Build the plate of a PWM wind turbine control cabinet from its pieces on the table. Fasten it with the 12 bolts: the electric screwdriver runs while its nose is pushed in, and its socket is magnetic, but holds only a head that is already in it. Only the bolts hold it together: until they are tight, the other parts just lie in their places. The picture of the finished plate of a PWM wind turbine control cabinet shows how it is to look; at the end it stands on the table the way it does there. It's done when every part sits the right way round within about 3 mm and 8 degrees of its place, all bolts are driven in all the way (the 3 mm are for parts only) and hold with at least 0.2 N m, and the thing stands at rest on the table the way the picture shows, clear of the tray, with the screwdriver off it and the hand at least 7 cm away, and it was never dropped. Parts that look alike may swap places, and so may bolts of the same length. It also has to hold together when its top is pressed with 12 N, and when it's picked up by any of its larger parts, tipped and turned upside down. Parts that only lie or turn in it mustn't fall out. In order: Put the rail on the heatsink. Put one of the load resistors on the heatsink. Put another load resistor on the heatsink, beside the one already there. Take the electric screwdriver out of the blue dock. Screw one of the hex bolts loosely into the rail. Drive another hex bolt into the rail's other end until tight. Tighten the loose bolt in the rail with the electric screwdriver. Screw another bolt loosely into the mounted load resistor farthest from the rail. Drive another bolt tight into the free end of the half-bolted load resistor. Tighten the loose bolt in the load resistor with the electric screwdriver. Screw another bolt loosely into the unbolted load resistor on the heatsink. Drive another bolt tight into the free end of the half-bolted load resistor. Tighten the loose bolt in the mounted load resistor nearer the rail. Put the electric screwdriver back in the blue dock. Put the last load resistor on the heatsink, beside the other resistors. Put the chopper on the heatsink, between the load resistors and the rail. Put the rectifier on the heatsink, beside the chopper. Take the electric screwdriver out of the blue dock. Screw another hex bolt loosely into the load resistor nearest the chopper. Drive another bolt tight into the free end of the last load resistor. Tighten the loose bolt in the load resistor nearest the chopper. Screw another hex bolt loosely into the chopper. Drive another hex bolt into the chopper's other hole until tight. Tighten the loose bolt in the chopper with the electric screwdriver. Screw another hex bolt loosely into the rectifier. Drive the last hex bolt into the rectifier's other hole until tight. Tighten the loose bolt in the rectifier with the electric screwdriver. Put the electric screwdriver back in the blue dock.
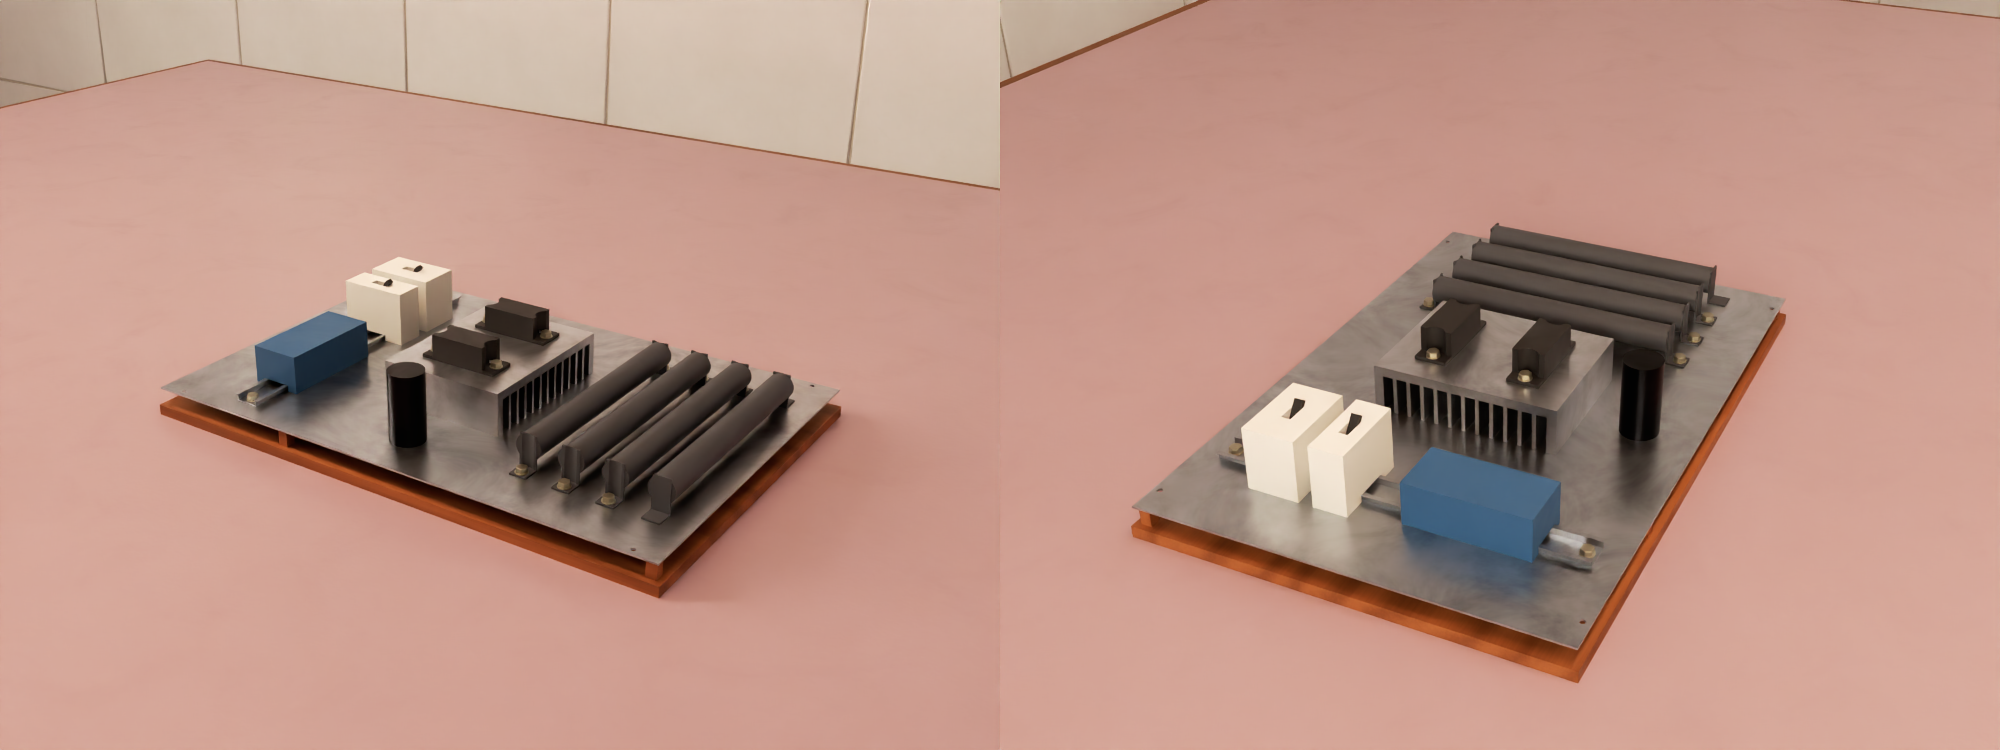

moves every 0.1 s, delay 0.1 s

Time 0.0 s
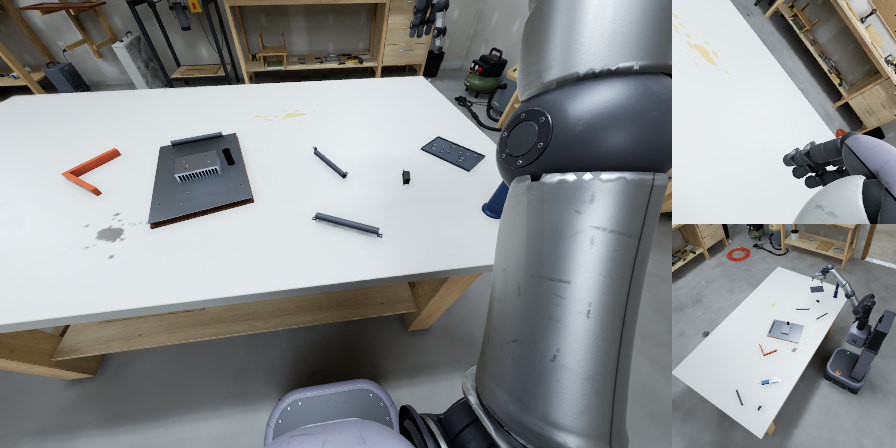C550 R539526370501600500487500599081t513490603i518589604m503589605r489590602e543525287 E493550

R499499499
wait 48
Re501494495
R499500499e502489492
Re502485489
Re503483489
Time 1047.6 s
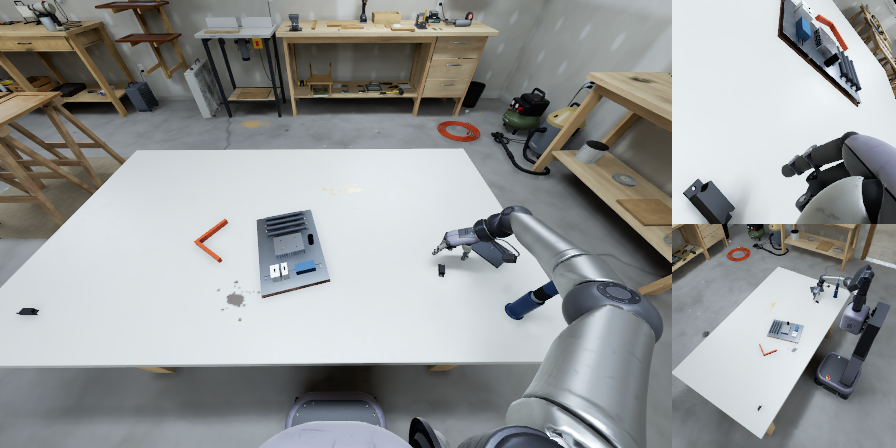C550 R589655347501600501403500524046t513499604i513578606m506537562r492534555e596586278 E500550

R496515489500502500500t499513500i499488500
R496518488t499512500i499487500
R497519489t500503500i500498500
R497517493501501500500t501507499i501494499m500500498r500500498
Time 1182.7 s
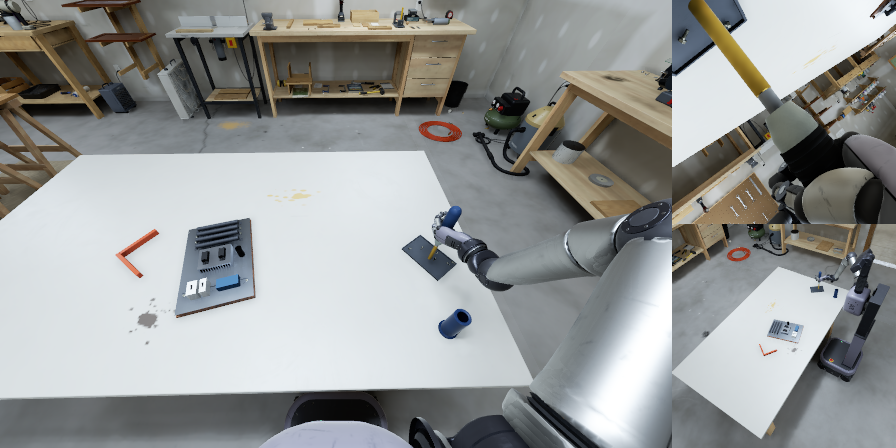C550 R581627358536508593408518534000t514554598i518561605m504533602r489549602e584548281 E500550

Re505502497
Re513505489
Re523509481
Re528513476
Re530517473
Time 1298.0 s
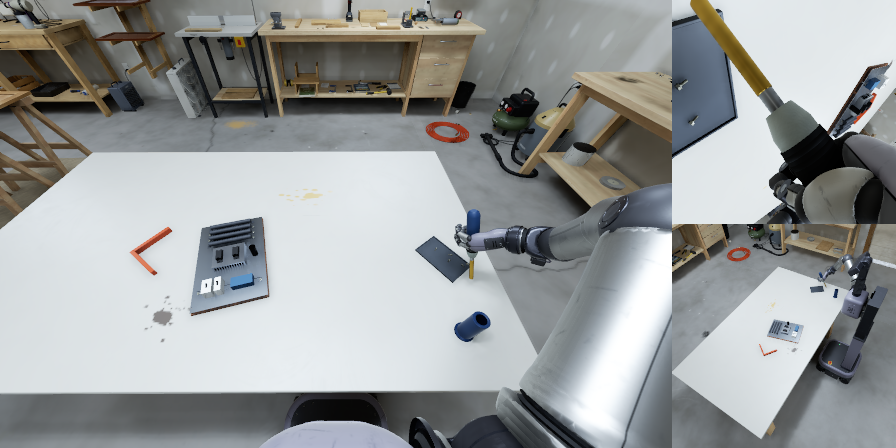C550 R592631351490541591409534475000t514555598i518561605m504533602r489549602e580546284 E500550

R505498524517492515500m501494497
R506498525517493515500i499493499
R506498523516493514500t501514491m501495497
R505498519514494511500t501515491
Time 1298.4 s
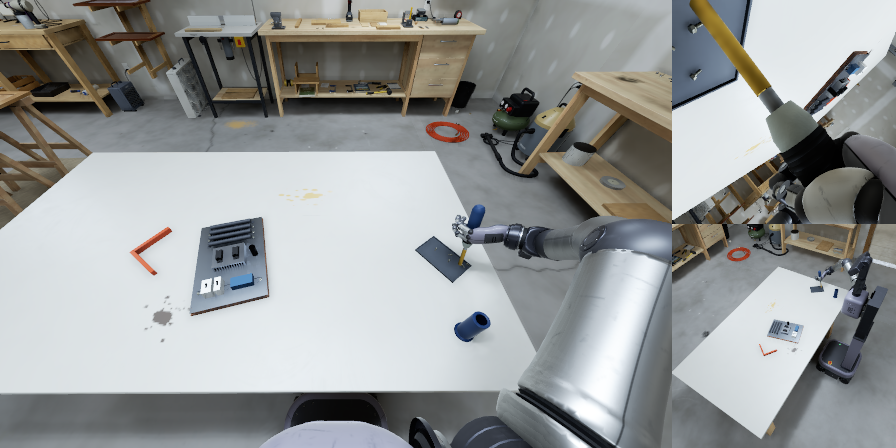C550 R593630360477521595407524472000t514554598i518560605m504533602r489549602e587560285 E500550

R504498514511496509500
R502499508
R500499504504499503500t502516490i500494499m501495498
hold
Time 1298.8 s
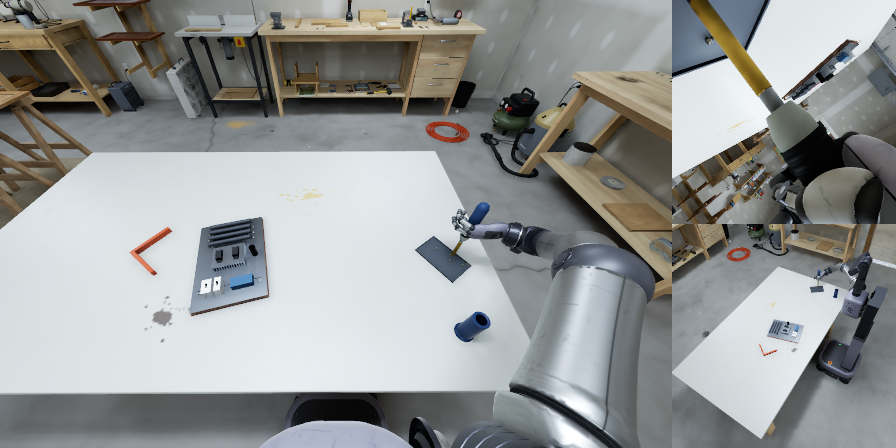C550 R595630365471508595406518470000t513554599i517560605m504532601r489549602e588574286 E500550

hold
R499498499m501494496
hold
hold
Rm501495497
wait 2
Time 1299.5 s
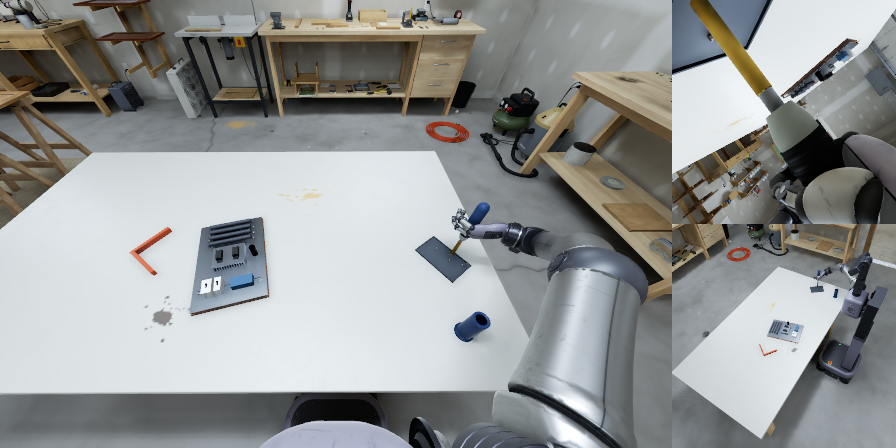C550 R595630365471506595406518470000t514554599i517560605m504533601r489549602e588576287 E500550

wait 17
Rt503516490
hold
hold
hold
hold
Rm501496498
R498499499t502516489
R497500498
R497501498t502516490m501495497
R497501498t502514491
hold
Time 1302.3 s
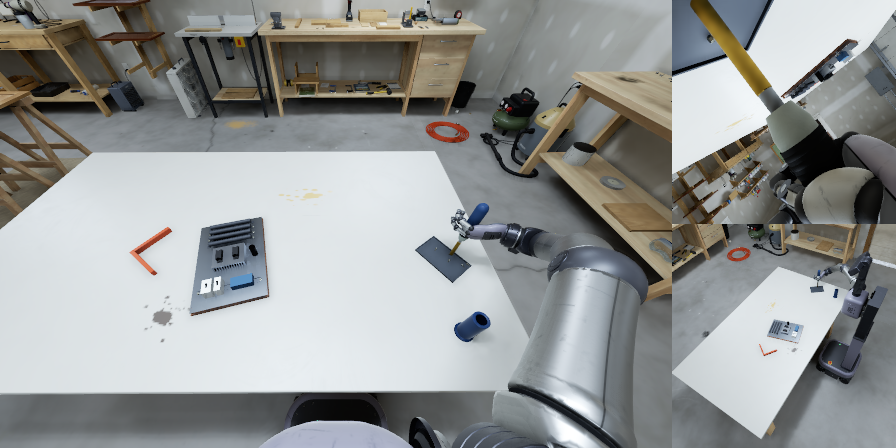C550 R594630365471506595406518470000t514555598i517561605m504533602r489549602e588576287 E500550

R498500499499501500500
R499499499499502500500
R500499499500507500500
R503499498500514500500e508480490
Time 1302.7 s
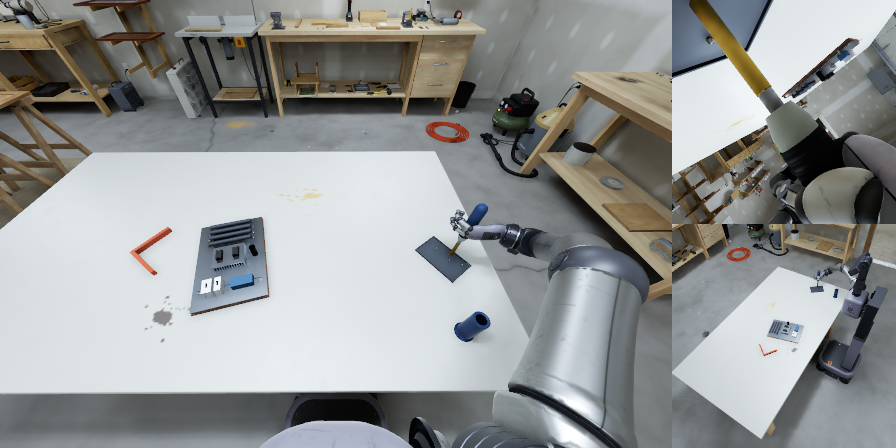C550 R594631365472507596406518471000t514555598i517561605m504533601r489549602e588576287 E500550

R504499498500519500500
R505499498500522500500t502514491
R505499498500523500500
R505499498499524500500
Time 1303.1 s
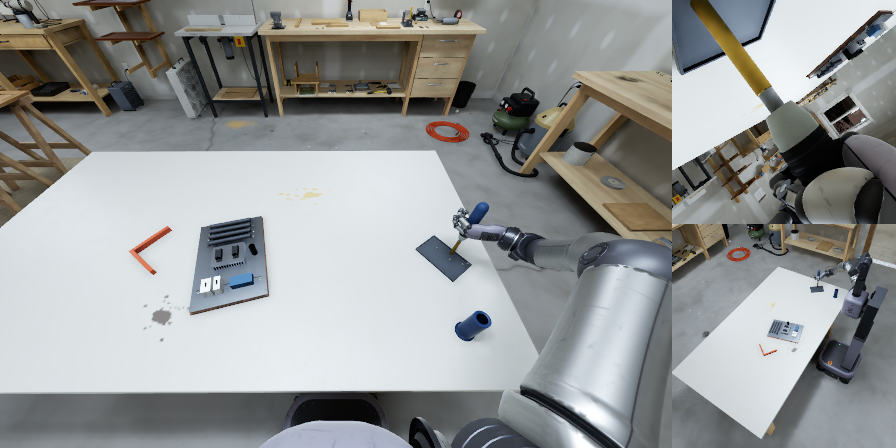C550 R596630365492506600402518491000t514555598i517561605m504533601r489549602e591568284 E500550

R505499497499524500500
R505499496499524500500
R505498496499523500500
R505498496499523500500e510490484
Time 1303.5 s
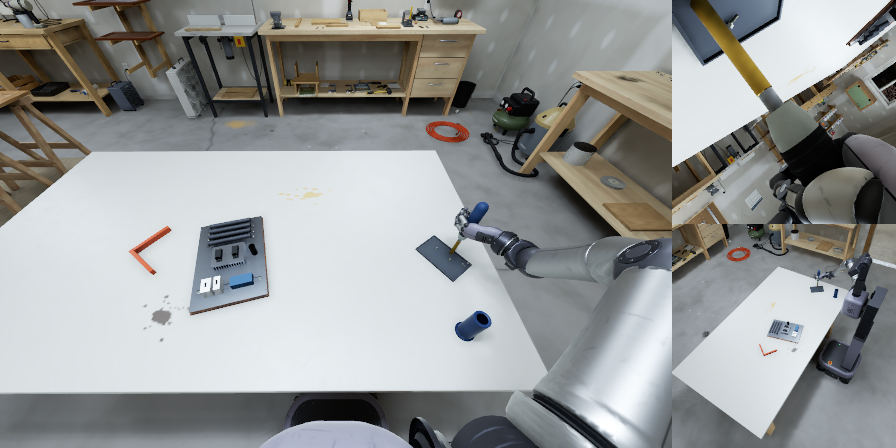C550 R599630364519506598403518517000t514555598i517561605m504533601r489549602e593561279 E500550

R504499496500524500500
R503499495500524500500
R503499494499524500500
R503499494499523500500
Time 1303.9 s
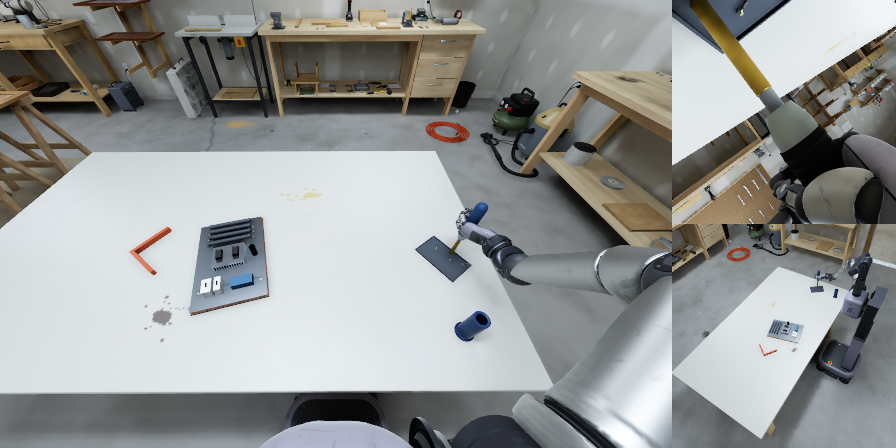C550 R602630363544506590411517542000t514555598i517561605m504533601r489549602e596559274 E500550

R503499494499523500500
R503499494499523500500
R502499494499521500500
R502499494499516500500e496498505
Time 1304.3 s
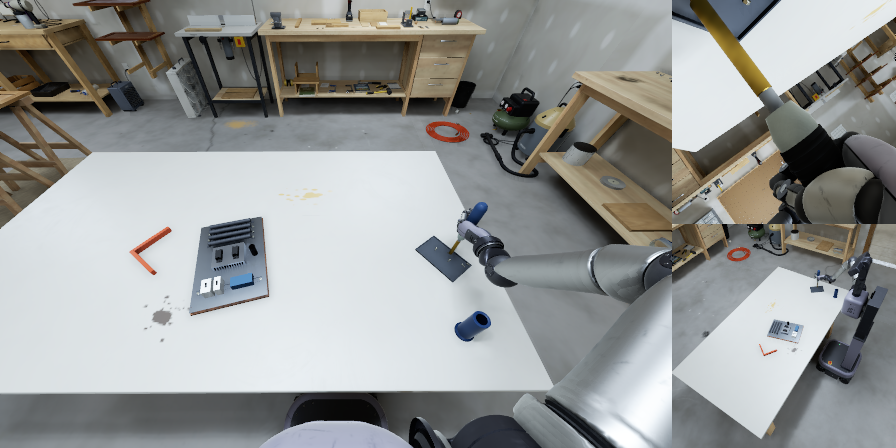C550 R604630361565506576424518563000t514555598i517561605m504533601r489549602e595557274 E500550

R500498496499510500500
R500497497
R500496498
R499495499500501500500t502514492
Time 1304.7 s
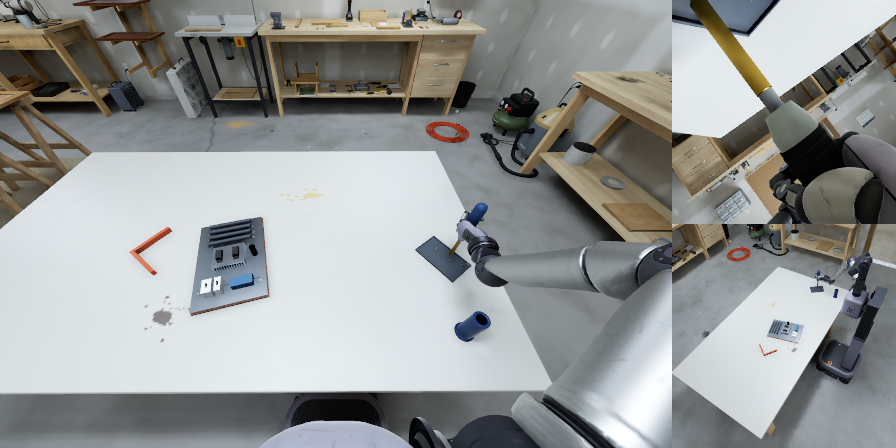C550 R604630360573506568432518571000t514555598i517561605m504533601r489549602e594557276 E500550

R499495499
R499495499t502515491
R499496500500498501500t502517489
R498497501500495501500t502518488
